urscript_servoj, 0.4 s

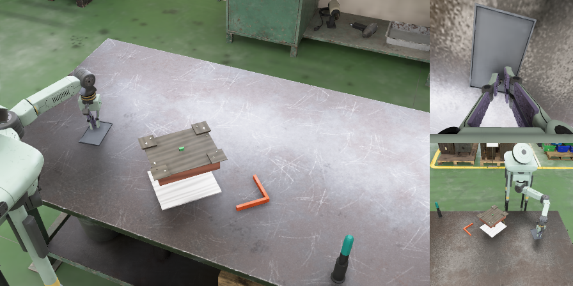R joints -52 89 87 74 92 93 137, 821 158 25, 0 0 -100, -36 93 0, 11. Torso joints 596. Base. Camera -465 -984 1448, 66 29 -69, 39 -92 -1
servoj([-0.9066, 1.5581, 1.5103, 1.2964, 1.5997, 1.6284, 2.3874])
rq_move(232)
set_torso([0.596])
set_base([0.000, 0.000, 0.0000])

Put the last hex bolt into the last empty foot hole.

servoj([-0.9061, 1.5499, 1.5174, 1.2960, 1.6063, 1.6198, 2.3876])
